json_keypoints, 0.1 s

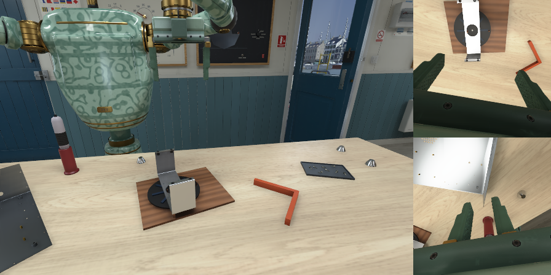R 484 -216 239, -1 0 -100, -47 -88 0, 30. L 501 318 342, 0 0 -100, 0 100 0, 110. Base. Camera 1002 308 364, -93 13 -35, 15 99 -1
{"right": {"points": [485.8, -216.8, 359.1, 496.1, -194.4, 239.0, 472.8, -238.6, 239.1]}, "left": {"points": [500.7, 318.2, 461.8, 500.7, 383.3, 341.9, 501.0, 253.3, 341.7]}, "base": [0.0, 0.0, 0.000]}

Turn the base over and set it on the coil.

{"right": {"points": [493.3, -239.8, 326.6, 506.9, -219.3, 206.5, 477.1, -259.3, 206.6]}, "left": {"points": [500.7, 318.3, 461.7, 500.7, 383.4, 341.8, 501.0, 253.4, 341.7]}}
